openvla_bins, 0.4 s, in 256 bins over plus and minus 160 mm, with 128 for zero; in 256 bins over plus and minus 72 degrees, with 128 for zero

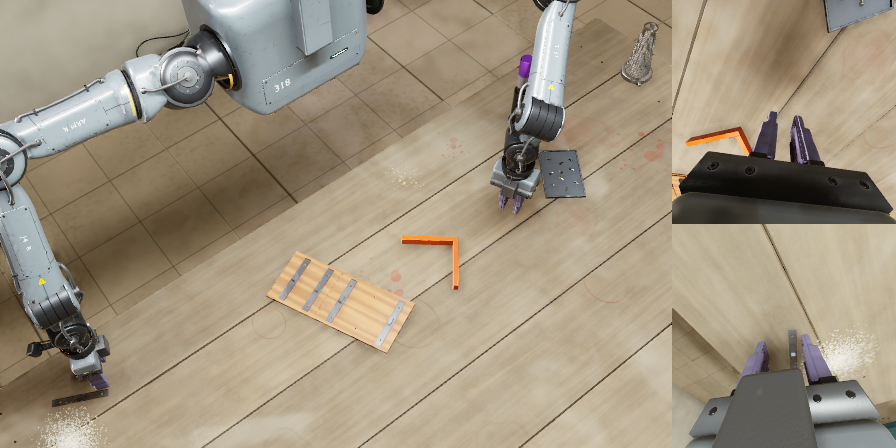R -495 309 1655, 7 57 82, 30 77 -57, 48. L 396 -45 1793, 7 58 81, 87 37 -33, 22. Base. Camera 1563, -7 -58 -81

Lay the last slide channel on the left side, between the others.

75 151 125 129 134 136 130 128 128 128 128 128 128 59 128 128 128
